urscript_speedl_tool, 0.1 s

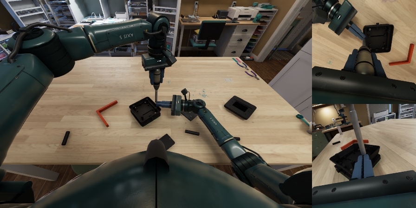R 15 453 409, -98 11 19, 19 -1 98, 3. L 2 302 413, -1 100 1, -94 -1 -34, 33. Base. Head 0 48. Camera 1280, 0 74 67, 100 0 0

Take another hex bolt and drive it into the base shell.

speedl(in_tool([0.000, 0.000, 0.000, 0.00, 0.00, 0.00]), a=5) # right
rq_move(255) # right
speedl(in_tool([0.000, 0.000, 0.000, 0.00, 0.00, 0.00]), a=5) # left
rq_move(255) # left
set_base([0.000, 0.000, 0.00])
set_head([0.00, 0.00])
